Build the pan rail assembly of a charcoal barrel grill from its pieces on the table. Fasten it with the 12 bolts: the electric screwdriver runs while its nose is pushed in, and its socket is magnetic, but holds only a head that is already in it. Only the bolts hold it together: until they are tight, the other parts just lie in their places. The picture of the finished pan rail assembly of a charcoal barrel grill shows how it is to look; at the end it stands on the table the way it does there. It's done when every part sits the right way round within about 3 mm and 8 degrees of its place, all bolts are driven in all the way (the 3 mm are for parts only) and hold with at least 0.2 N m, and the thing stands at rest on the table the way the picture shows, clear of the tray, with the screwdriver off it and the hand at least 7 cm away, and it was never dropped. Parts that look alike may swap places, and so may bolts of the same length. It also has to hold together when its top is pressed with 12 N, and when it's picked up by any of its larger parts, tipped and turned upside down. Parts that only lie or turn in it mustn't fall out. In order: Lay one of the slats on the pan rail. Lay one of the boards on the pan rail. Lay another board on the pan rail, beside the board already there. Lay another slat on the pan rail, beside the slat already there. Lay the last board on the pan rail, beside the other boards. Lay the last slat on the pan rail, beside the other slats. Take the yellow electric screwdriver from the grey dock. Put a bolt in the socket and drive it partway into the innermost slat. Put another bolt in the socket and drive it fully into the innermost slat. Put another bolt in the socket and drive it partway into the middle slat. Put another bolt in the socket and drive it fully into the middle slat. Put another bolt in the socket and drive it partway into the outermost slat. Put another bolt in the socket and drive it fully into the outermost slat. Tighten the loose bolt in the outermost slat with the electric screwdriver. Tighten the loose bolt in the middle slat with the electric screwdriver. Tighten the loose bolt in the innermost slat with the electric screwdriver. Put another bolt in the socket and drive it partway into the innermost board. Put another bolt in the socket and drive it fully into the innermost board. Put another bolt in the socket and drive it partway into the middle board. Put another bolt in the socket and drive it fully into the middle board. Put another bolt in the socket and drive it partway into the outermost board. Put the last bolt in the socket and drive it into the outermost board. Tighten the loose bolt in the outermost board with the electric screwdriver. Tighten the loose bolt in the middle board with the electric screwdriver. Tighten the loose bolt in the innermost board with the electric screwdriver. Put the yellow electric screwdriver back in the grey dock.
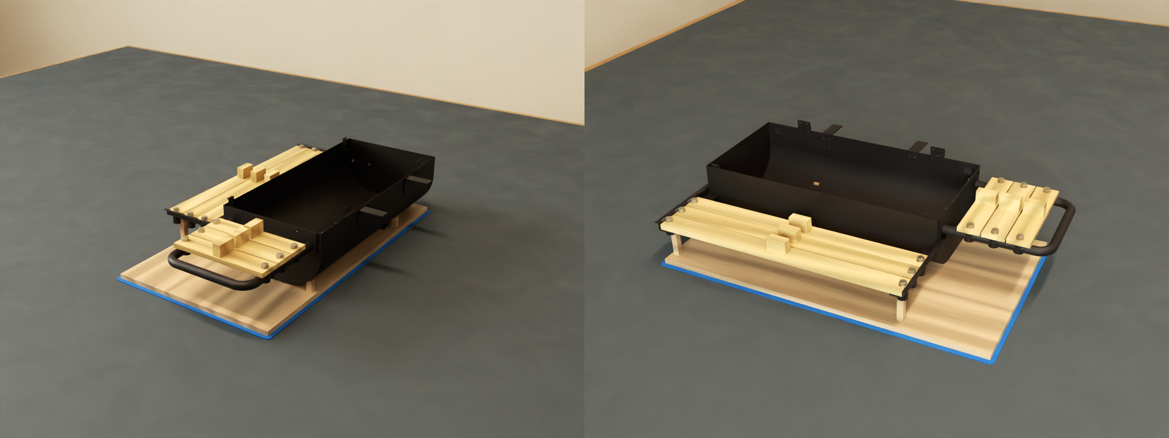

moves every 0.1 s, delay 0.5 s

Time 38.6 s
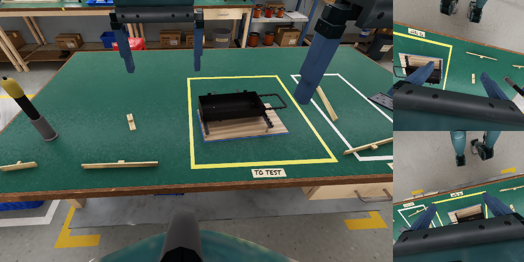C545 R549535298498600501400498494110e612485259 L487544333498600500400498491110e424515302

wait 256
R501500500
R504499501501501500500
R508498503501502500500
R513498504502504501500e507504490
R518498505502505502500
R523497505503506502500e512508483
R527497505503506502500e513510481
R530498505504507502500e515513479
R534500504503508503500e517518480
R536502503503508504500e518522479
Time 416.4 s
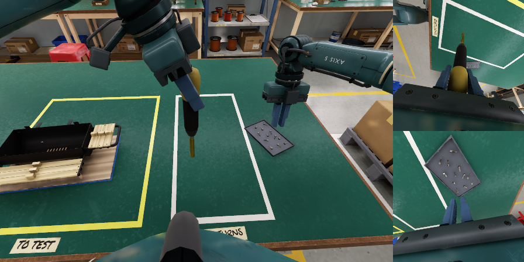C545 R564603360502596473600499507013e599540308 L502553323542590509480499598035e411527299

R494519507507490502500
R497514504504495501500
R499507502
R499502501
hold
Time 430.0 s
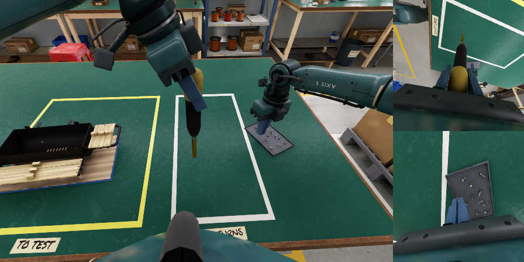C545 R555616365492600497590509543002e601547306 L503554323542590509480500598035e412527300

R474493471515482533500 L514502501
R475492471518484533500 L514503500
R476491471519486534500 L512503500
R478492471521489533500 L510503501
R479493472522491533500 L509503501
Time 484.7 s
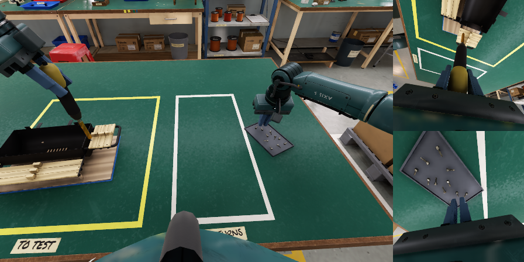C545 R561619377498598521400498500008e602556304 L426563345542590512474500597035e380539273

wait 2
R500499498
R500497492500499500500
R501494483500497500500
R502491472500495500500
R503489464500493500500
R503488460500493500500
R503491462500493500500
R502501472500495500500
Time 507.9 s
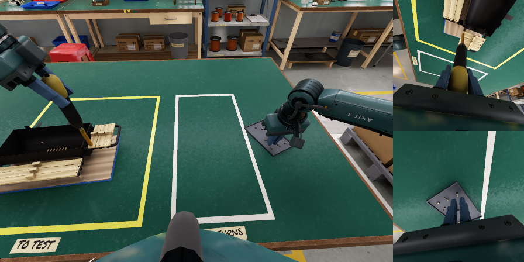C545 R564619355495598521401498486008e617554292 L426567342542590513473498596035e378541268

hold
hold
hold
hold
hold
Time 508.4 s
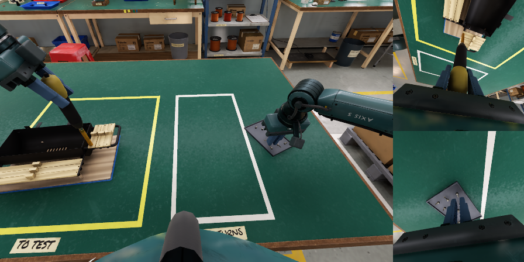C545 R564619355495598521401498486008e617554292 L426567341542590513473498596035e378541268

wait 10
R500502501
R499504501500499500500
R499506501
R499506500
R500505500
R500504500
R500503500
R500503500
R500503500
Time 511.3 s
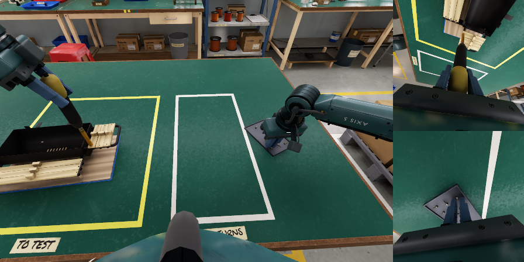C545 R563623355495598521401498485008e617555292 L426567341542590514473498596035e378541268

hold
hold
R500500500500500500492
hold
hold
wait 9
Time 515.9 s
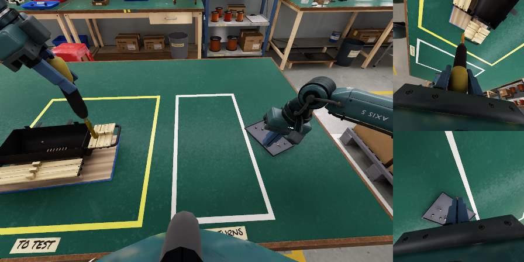C545 R555615349471595514406469513002e620554288 L438557340537591518459499591035e380537272

R475494481475517526500 L552499490500479500500
R475494481474515525500 L551499491501479500500
R476493481472513524500 L551499492501479500500
R476494479470511524500 L553499491501479499500
R478493480470509523500 L553499490502479499500
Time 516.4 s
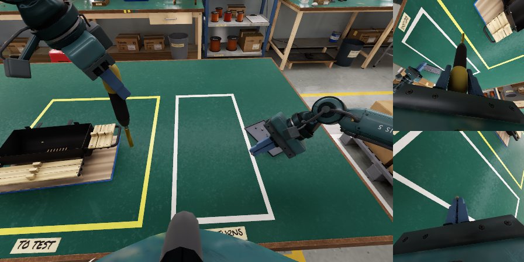C545 R542612339433574506444445562002e625558280 L465558335525592529428498570035e388532283

R480492481471507522500 L551498489502479499500
R481493485475505518500 L548498490502480498500
R480496489482503513500e494512501 L544500490502482498500
R480498493490502507500 L533505492502486499500
R481499496 L518511495501492500500e523498502
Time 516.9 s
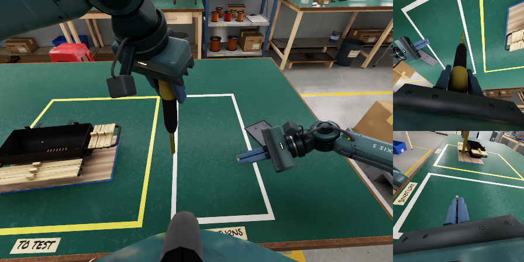C545 R530609329408539496484471594002e625566275 L492558330513592537408497538035e410524298

R486500498 L506511498
R493500500 L501506500
hold
hold
hold
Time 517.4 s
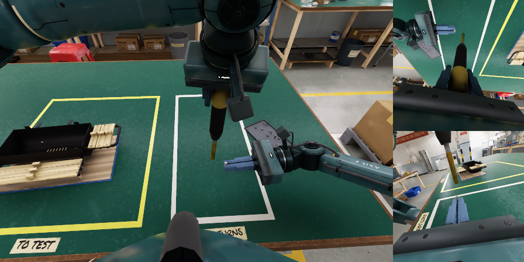C545 R520606323401515494494502600002e622573274 L514559326501590543400497508035e437518306

hold
hold
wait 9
L500499499
hold
hold
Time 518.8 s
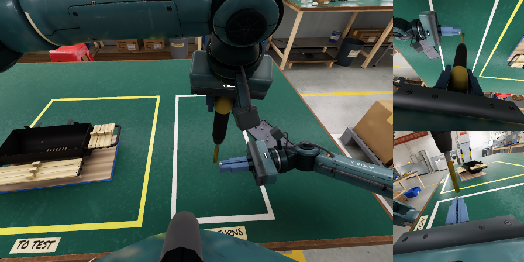C545 R518606323401515494494501600002e621574275 L515562326501590543400497507035e439518306

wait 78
R498500500
R495500501
R494500501
R495500501
R496500500
R496499500
R497498500500500501500
R499497500
R500496500
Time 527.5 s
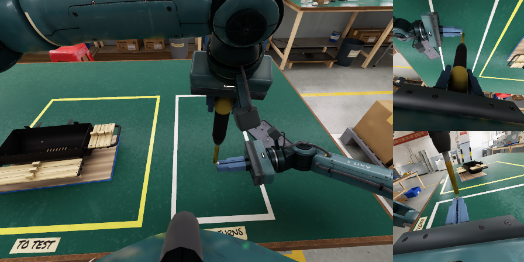C545 R516606323401515494494501600002e620575276 L515561325501590543400497507035e439518306

R500496500
R500500500
hold
hold
hold
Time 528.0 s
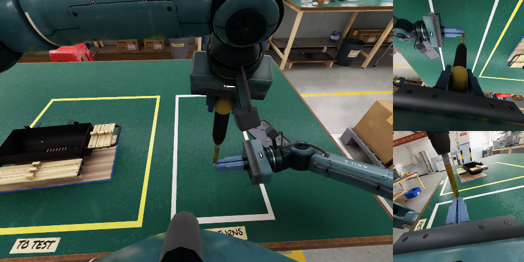C545 R515605323401514494494501600002e619576277 L515561325501590543400497507035e439518306

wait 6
R500499500
R499499500
R498498500
R497498500
R498499500500500499500
R498499499500500498500
R499499499500500497500
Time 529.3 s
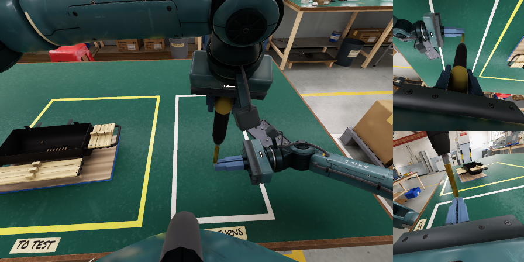C545 R515605323401514494494501600002e619575277 L515561325501590543400497507035e439518306

R501498499500500494500
R502498500501500491500
R502498500501500490500
R501499500500500490500
R501499500500500491500
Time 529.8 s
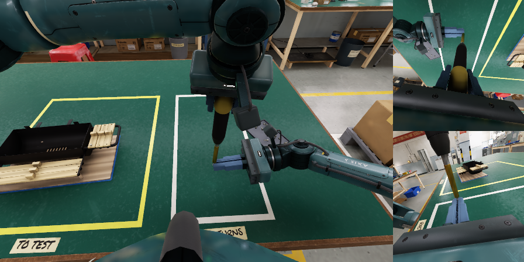C545 R514605323402517494494501600002e619575277 L515561325500590543400497507035e439518306

R502499500501500492500
hold
hold
hold
hold
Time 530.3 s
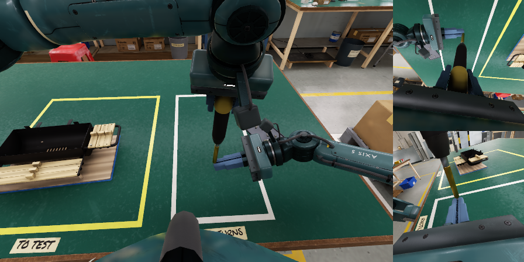C545 R514605323406533495495502600002e621568280 L515561325500591543400497507035e439518306

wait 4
L500500500501502500500
L501500500501506500500
L501499500500511500500
L501499499500516500500
R500499500 L501499499500519500500
L502500499501519500500
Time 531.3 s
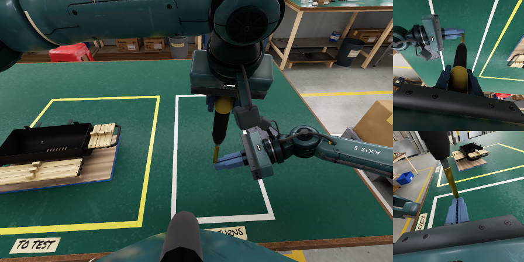C545 R515605323408538495495501600002e622565281 L515561325501591542400497507035e439518306

L502500499500519500500
L501500499500519500500
L501499498500519499500
L501499498500519500500
L502499498501519500500
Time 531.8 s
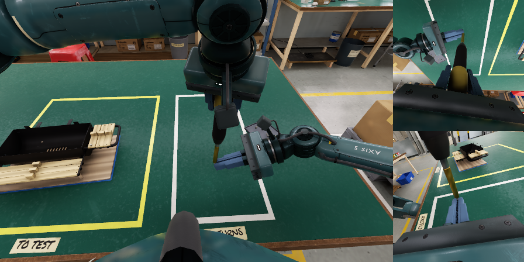C545 R514604323408538495495501600002e622565281 L515561325510590541404497529035e435520306

L501499498500519500500
L501499499500519500500e491505499
L500499499500519500500
L501499498500519500500
L501499498500519500500
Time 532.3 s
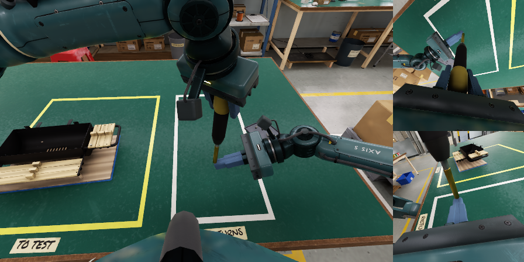C545 R515604323408538495495501600000e622565281 L516561325524590535420498559035e429525306

L500499498500519500500
L500499498500519499500
L500499498500518499500
L500499498500515500500
L500499499501512500500
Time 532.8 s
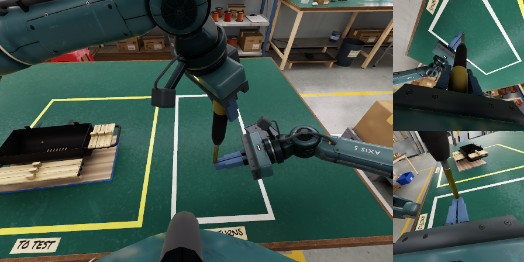C545 R515605323408538495495501600000e622565281 L516561324535590525445498583035e425529305

hold
hold
L500499500
hold
hold
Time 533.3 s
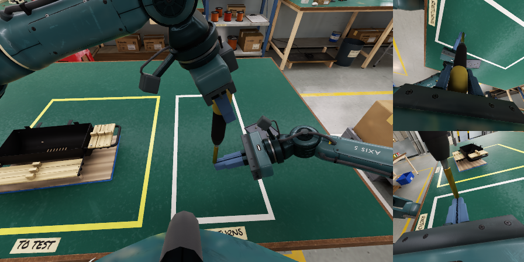C545 R515604323408538495495501600002e622565281 L516561324541590513474498597035e423533306

hold
hold
hold
hold
hold
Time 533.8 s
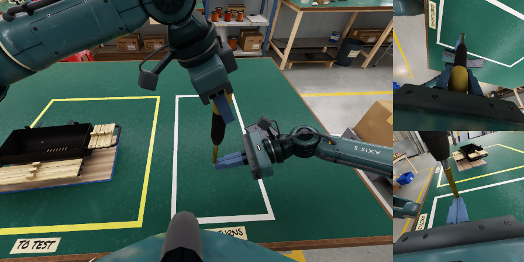C545 R515604323408538495495501600000e622565281 L516561324541590511479498598035e424533306

hold
hold
hold
hold
hold
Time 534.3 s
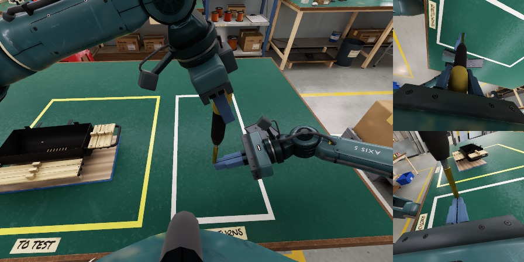C545 R515604323408538495495501600000e622565281 L516561324541590511479498598035e424533306

hold
hold
R500499500500500500514
R500500500500500500508
hold
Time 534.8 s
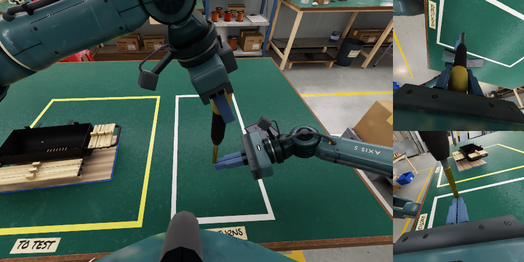C545 R515605323408538495495501600000e622565281 L516561324541590510479498598035e424533306

hold
hold
hold
hold
R503500500 L499494500
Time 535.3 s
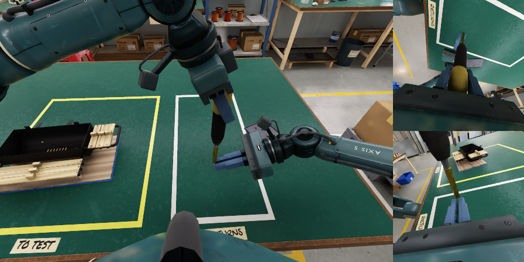C545 R515604323408538495495501600007e622565281 L516561324542590511479497598035e423533306

R508500500 L498487501
R517500503498501497500 L488486505
R524501506495501493500 L473491512
R528503510490503487500 L460496518e469502489
R528504514486504481500 L454499519499499500500
R529505516484505477500 L452500519
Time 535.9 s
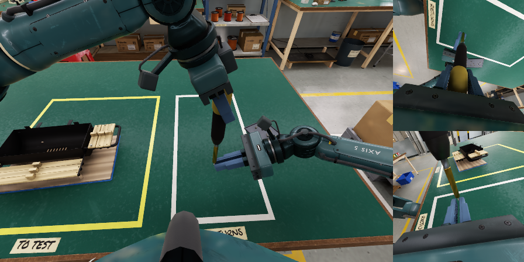C545 R515605323408538495495501600007e622565281 L516561324542590511479498598035e423533306

R529506517483506475500 L452500520499499500500
R529505517484508475500 L452499521500499500500
R530504518485509474500 L453499520500499500500
R531505517487509474500 L453499519500499500500
R530505517488510474500 L453499519500499500500e480501485
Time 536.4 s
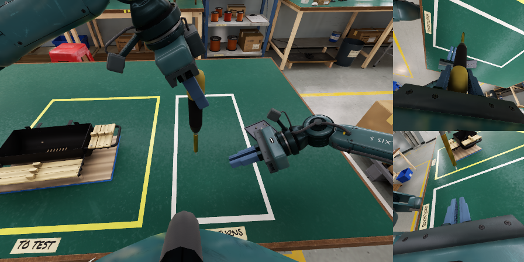C545 R527606327415553492500514599007e624559280 L502557330542590511479498598035e413533301

R530504516489511474500 L454499519
R531503517491512473500 L454500519500499500500
R532503517493513473500 L454500519
R532502517494513473500 L452499520500499500500
R531501516496513473500e480486518 L452499520500498500500
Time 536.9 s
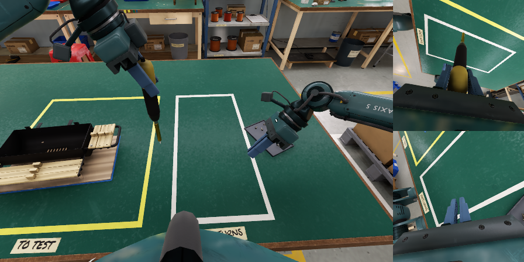C545 R541609337445582483524535590007e620550289 L477558340542590511477499597035e399537293

R531501516497513473500 L452500519
R529501515498512475500 L453499518500499501500
R525504513498510478500 L454500518499499501500
R517507510499507485500 L460500517
R509514506500504492500 L470506512
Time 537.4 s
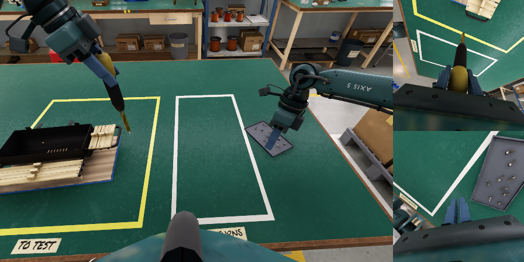C545 R557612346484596478559528576007e612544299 L452558350542590511476499597035e392539287

R504518502500501496500 L482511507
R501516500 L493514503
R500510500 L499511501
hold
hold
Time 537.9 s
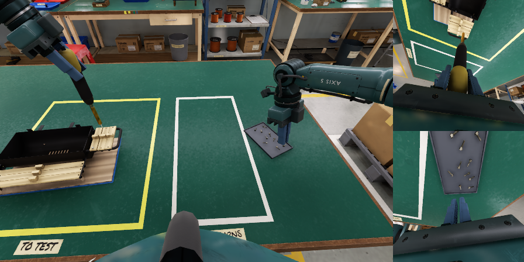C545 R571615354518595474579502562007e601542306 L428561359542590511474500597035e390539285

hold
hold
hold
hold
hold
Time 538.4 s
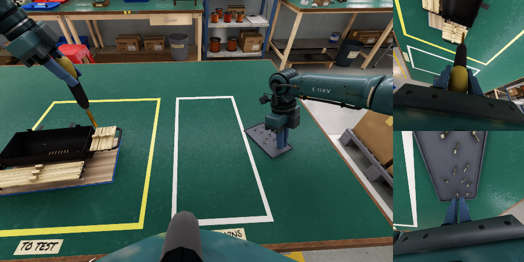C545 R572622355521594474579499561007e599545307 L423566361542590512474499597035e390541285

hold
hold
hold
hold
hold
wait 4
